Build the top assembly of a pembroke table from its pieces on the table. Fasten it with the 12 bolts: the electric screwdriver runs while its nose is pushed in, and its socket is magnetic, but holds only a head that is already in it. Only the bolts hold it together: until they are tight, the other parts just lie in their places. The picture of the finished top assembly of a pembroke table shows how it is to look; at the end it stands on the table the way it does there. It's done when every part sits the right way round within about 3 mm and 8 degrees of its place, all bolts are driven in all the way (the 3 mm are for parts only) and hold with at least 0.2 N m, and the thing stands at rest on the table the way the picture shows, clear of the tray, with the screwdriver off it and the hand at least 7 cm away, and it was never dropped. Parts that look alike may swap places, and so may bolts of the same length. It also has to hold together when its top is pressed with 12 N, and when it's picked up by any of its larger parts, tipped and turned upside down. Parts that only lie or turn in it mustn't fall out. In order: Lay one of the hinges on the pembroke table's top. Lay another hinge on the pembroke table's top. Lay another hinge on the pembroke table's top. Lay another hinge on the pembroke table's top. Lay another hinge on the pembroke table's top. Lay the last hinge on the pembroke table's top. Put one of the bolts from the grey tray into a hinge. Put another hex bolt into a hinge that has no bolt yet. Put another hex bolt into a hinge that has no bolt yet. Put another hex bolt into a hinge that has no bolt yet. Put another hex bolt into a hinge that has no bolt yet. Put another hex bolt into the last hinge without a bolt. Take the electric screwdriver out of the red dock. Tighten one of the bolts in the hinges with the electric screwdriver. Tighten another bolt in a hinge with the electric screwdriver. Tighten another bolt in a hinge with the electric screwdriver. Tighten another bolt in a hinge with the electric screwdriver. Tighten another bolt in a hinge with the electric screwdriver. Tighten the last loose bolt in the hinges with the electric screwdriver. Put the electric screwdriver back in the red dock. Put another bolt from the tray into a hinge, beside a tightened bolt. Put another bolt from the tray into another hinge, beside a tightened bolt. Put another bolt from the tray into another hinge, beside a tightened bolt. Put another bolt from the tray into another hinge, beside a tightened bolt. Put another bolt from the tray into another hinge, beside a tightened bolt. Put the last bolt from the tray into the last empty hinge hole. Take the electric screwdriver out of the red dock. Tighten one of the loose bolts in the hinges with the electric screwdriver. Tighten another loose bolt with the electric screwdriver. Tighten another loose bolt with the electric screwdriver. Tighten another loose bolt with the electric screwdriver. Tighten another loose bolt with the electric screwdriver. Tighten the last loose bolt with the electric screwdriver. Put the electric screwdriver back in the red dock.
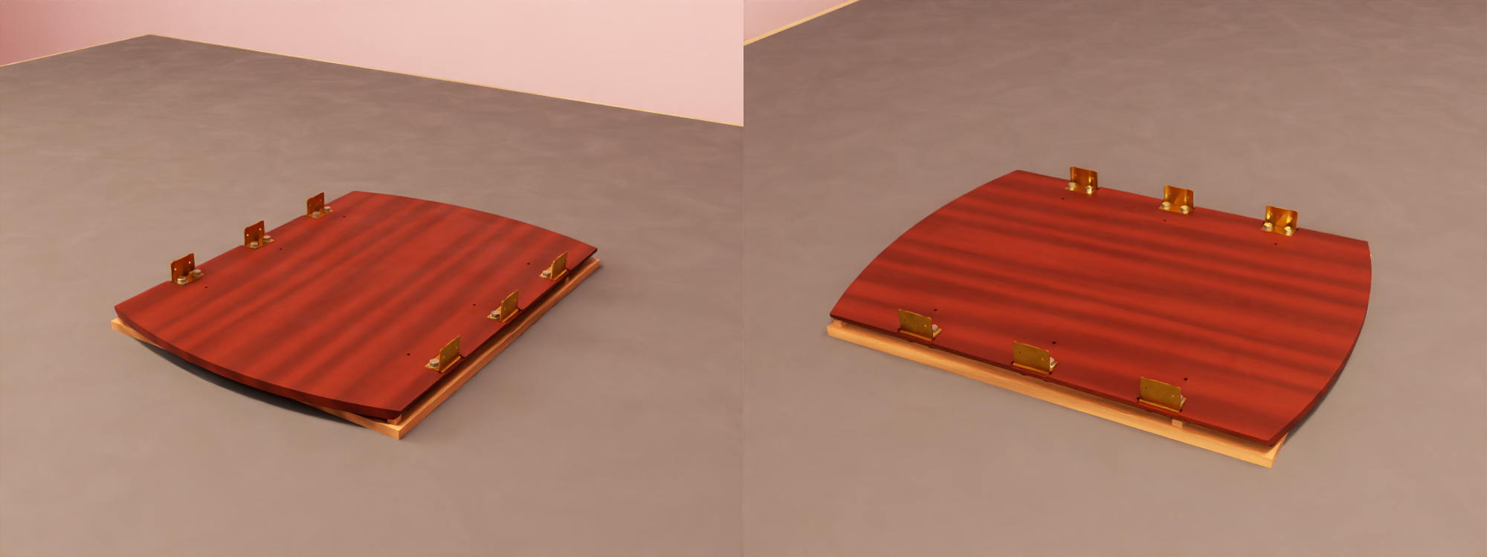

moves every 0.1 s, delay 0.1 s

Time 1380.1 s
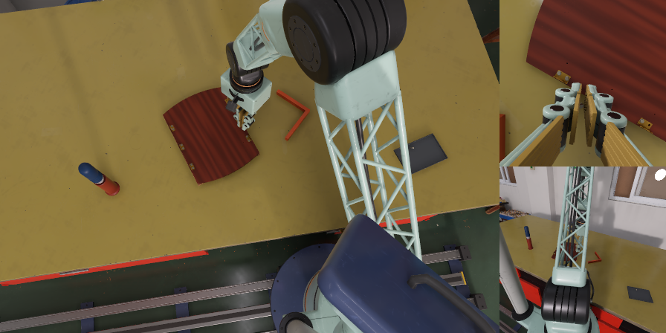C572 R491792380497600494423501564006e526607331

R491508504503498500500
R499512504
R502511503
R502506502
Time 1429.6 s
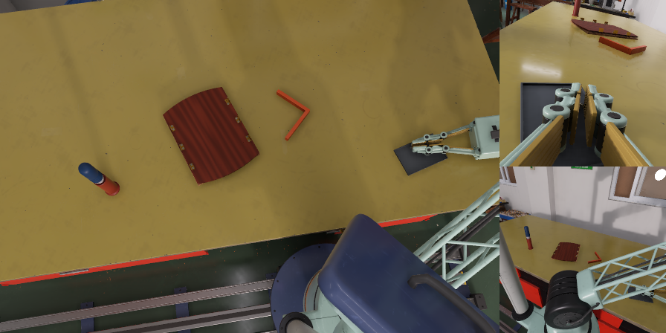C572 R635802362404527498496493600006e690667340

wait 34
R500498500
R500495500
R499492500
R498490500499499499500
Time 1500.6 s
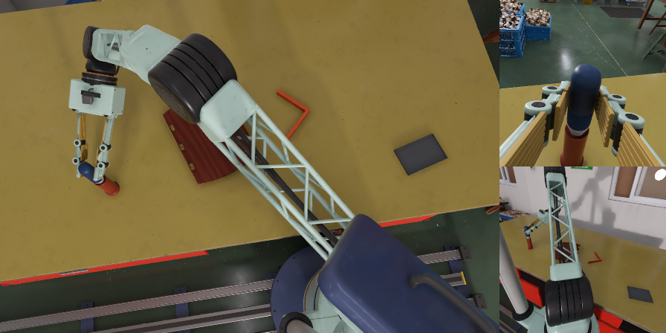C572 R387762332482546413402500521036e473655340

R501482500
R501468500
R501458499
R501455499
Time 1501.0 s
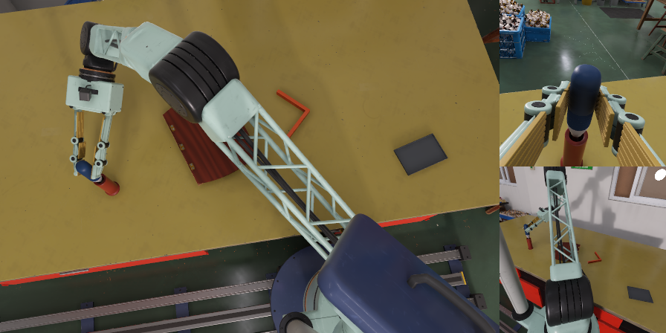C572 R387755332481546413402500521036e475651339

R499455500
R498455501
R500457502
R504464502
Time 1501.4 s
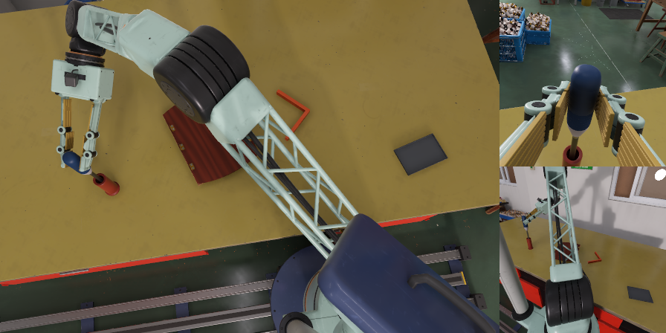C572 R387736332482547414402500521036e479641334

R511476504498501501500
R523493506498503501500
R535506509499505500500
R545514511500506500500
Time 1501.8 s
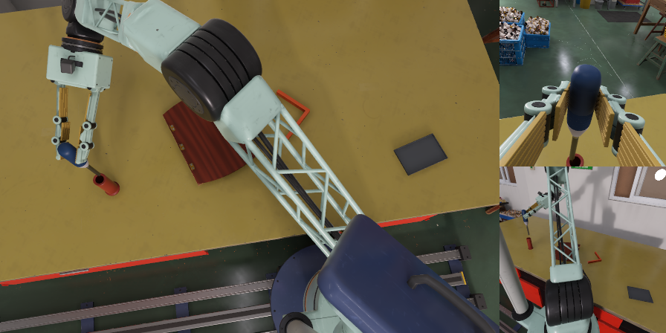C572 R391726333480546414403500523036e485635333

R550517512501506499500
R551518512501505498500
R550518512502504498500
R549518512502504498500
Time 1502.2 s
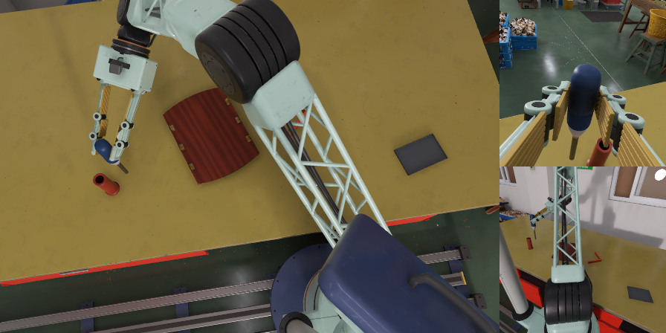C572 R411733338469544416406499534036e499626336

R550517512501505498500
R551518512501505498500
R551519512501505498500
R551520512501504498500
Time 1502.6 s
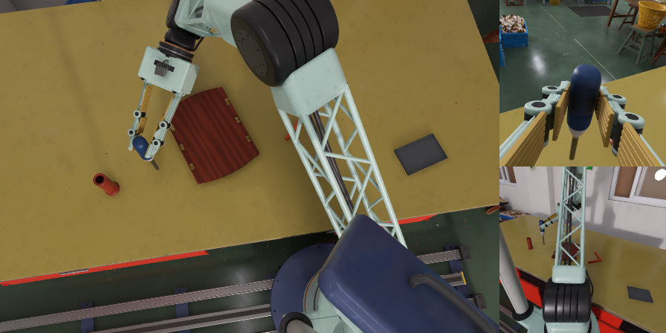C572 R431741342461545420410499543036e512621340

R549519511501504498500
R544517510501504498500
R535514508501503498500
R521512505501501498500
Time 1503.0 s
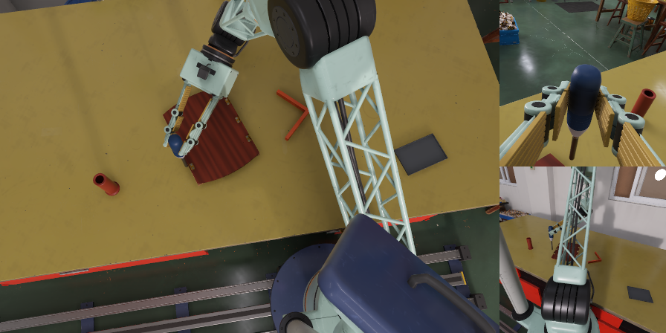C572 R452749346454545424414499551036e525619345

R508511501
R499512498501499499500
R495511497
R496508497
